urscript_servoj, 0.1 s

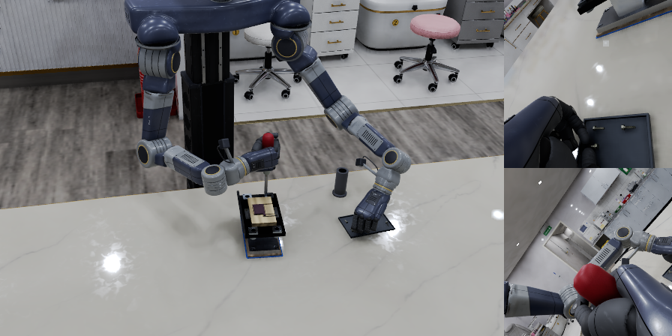R joints 39 11 -58 91 105 -84 4, 293 67 248, -78 62 7, 63 77 9, 0, tips 35 62 103, 20 35 71, 6 36 68, -9 32 63, -22 31 60. L joints 53 40 -58 60 71 -73 -76, 520 273 5, 2 -3 -100, -44 89 -3, 0, tips 17 -36 106, 19 -58 108, 6 -44 74, -10 -40 66, -21 -39 60. Torso joints 591. Base. Camera 1620 -558 1149, -76 32 -57, 38 93 2
servoj([0.6739, 0.1848, -1.0087, 1.5847, 1.8287, -1.4676, 0.0677]) # right
rq_move(255) # right
set_thumb([0.035, 0.062, 0.103]) # right
set_index([0.020, 0.035, 0.071]) # right
set_middle([0.006, 0.036, 0.068]) # right
set_ring([-0.009, 0.032, 0.063]) # right
set_little([-0.022, 0.031, 0.060]) # right
servoj([0.9278, 0.7036, -1.0138, 1.0540, 1.2385, -1.2751, -1.3329]) # left
rq_move(255) # left
set_thumb([0.017, -0.036, 0.106]) # left
set_index([0.019, -0.058, 0.108]) # left
set_middle([0.006, -0.044, 0.074]) # left
set_ring([-0.010, -0.040, 0.066]) # left
set_little([-0.021, -0.039, 0.060]) # left
set_torso([0.591])
set_base([0.000, 0.000, 0.0000])

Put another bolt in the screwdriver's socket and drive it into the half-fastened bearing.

servoj([0.6781, 0.1716, -1.0071, 1.5647, 1.8332, -1.4719, 0.0693]) # right
set_thumb([0.034, 0.065, 0.102]) # right
set_index([0.022, 0.045, 0.055]) # right
set_middle([0.006, 0.045, 0.056]) # right
set_ring([-0.011, 0.044, 0.055]) # right
set_little([-0.023, 0.039, 0.049]) # right
servoj([0.9192, 0.7043, -1.0117, 1.0393, 1.2399, -1.2679, -1.3409]) # left
set_base([0.000, 0.000, 0.0002])
